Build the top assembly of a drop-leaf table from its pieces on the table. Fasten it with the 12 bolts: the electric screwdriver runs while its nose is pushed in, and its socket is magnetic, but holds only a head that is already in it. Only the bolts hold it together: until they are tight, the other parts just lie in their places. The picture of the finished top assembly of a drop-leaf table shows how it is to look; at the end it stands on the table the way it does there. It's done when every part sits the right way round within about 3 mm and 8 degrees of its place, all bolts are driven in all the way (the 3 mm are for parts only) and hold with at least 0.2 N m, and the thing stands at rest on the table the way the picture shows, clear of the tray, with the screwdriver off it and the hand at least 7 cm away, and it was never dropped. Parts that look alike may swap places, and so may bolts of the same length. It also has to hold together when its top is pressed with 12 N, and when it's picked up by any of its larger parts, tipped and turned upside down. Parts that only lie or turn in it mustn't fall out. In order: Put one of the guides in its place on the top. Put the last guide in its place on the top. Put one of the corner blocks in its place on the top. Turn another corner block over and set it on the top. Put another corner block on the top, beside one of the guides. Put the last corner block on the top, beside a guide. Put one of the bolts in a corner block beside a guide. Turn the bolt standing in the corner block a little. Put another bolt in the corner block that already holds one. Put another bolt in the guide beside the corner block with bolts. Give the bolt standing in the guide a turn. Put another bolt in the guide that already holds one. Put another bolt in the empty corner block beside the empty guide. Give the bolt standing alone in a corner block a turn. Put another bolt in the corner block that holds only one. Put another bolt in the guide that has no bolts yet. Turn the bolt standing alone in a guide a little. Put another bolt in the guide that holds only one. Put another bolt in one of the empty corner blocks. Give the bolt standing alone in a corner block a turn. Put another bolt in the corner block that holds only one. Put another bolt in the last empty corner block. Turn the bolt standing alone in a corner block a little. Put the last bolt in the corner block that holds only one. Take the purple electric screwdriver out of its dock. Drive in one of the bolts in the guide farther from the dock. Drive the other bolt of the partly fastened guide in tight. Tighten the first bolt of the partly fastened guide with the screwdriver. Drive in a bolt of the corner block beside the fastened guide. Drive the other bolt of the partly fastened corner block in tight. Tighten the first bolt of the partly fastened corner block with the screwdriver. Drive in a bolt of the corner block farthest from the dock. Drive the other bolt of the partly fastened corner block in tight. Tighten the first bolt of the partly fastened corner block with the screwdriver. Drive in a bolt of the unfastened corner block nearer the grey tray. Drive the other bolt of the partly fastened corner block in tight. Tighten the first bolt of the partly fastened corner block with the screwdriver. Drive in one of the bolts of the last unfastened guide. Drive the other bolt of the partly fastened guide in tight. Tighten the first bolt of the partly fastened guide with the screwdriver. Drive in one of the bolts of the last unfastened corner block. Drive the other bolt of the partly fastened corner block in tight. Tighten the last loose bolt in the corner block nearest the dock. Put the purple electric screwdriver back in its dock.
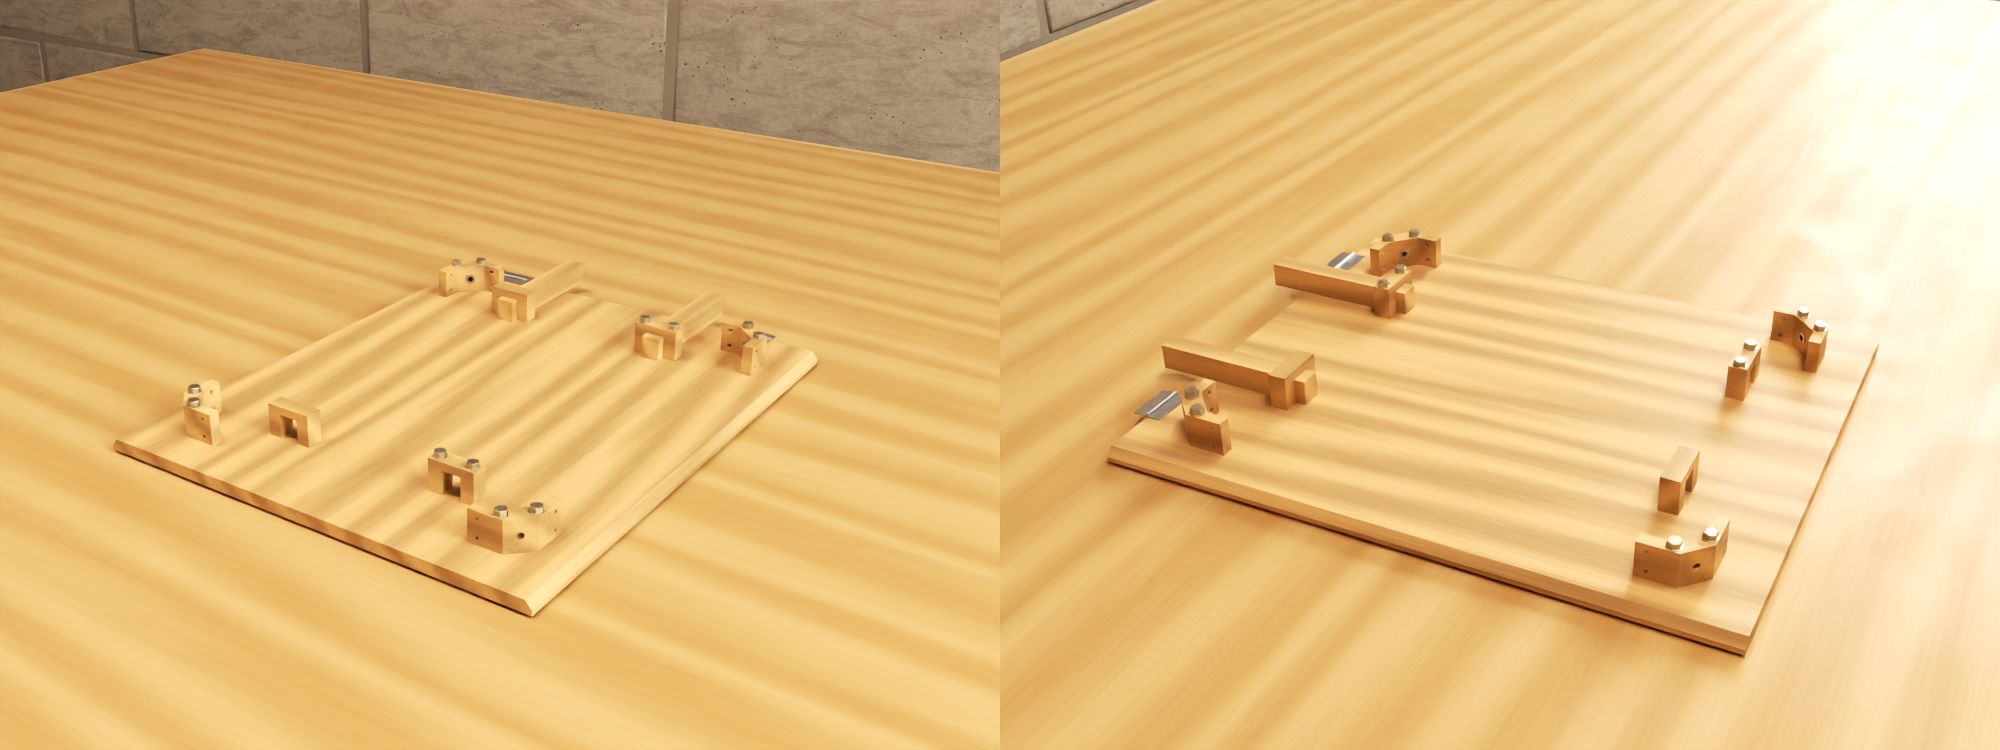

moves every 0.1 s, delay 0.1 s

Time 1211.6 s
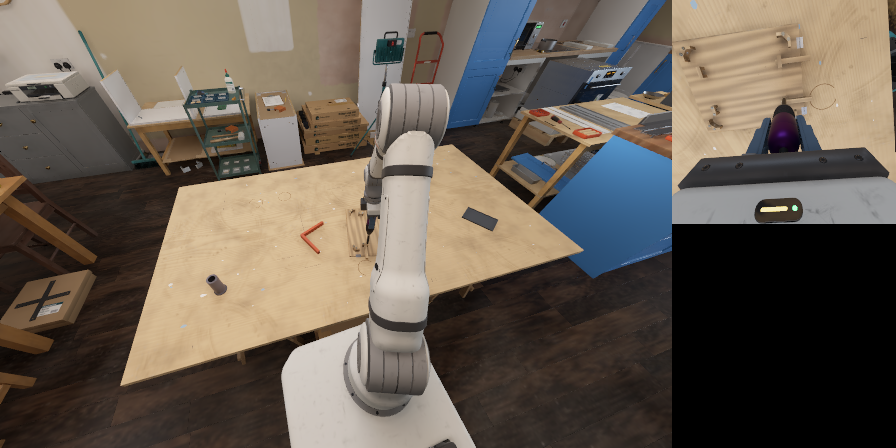C547 R536664404503600500499500400035e529536343 E481548

hold
hold
hold
hold
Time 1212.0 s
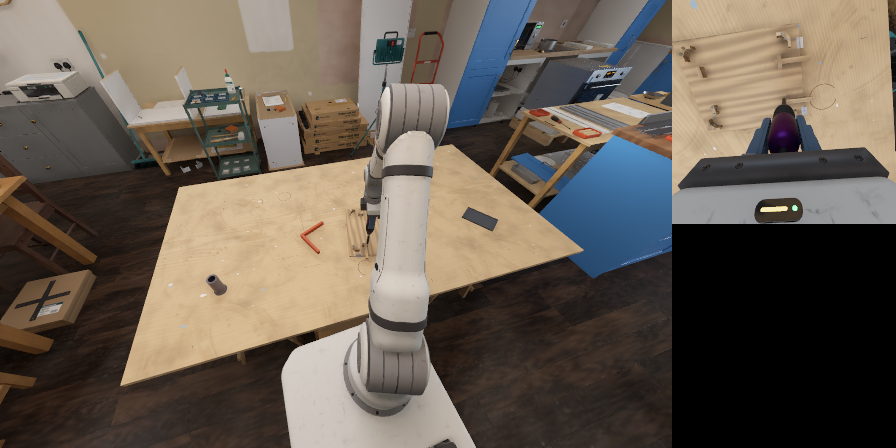C547 R536664404503600500499500400035e529536343 E481548

R500501500
R500498500
R500496499
hold
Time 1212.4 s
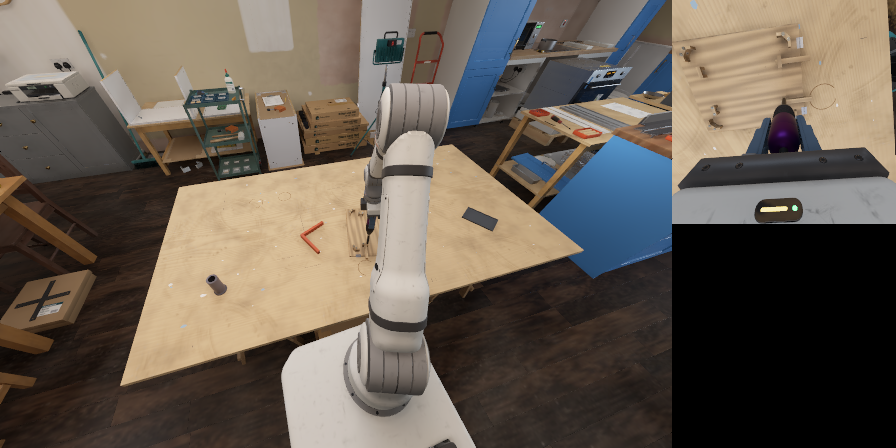C547 R536664404503600500499500400035e529536342 E481548

R500497500
hold
hold
hold
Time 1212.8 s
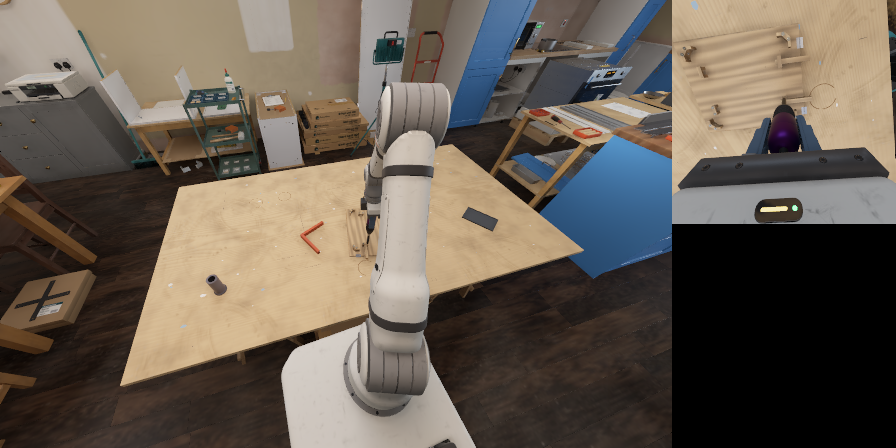C547 R536664404503600500499500400035e529535342 E481548

R500497499
R500496500
hold
hold
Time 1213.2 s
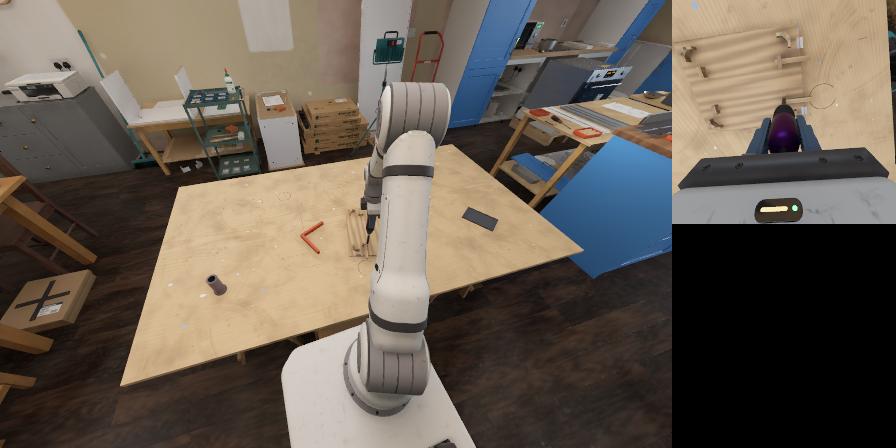C547 R536663404503600500499500400035e529535342 E481548

hold
hold
hold
R500499499
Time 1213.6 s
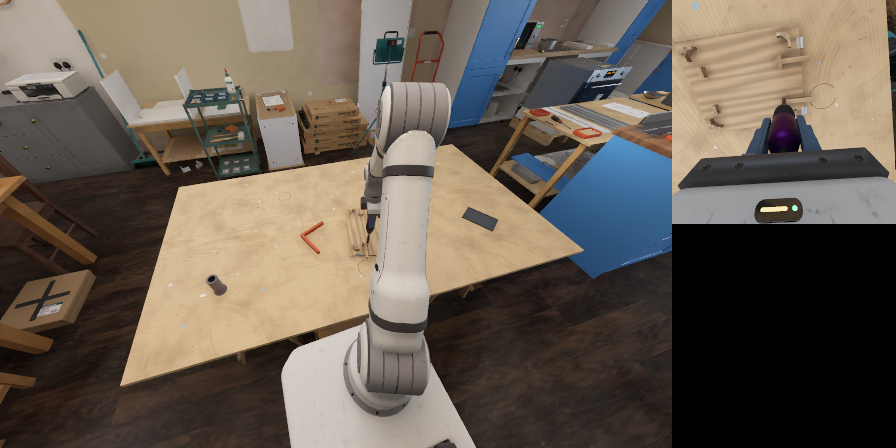C547 R536663404503600500499500400035e529535342 E481548

hold
R500500500
hold
R500499501
